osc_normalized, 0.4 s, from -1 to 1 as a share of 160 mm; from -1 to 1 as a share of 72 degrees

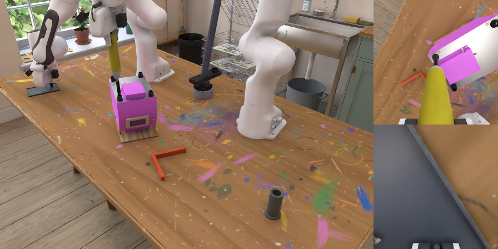R 513 -597 17, 0 0 -100, -73 -68 0, 11. L 504 63 407, 0 1 -100, -83 -56 -1, 34. Camera 1031 974 735, -58 -61 -54, -73 69 0

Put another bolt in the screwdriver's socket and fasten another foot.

[-0.038, 0.038, -0.001, 0.000, 0.000, 0.000, 0.72, 0.005, 0.005, -0.034, 0.000, 0.000, 0.000, 1.00]
